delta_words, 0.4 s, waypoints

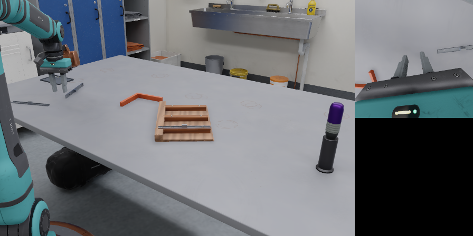R -472 433 1267, 1 100 0, -99 1 15, 32. Base. Camera 526, 0 41 91, 100 1 0

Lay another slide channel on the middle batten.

R left 146 down 13 away 66 cw 2 tipleft 1 B500500500
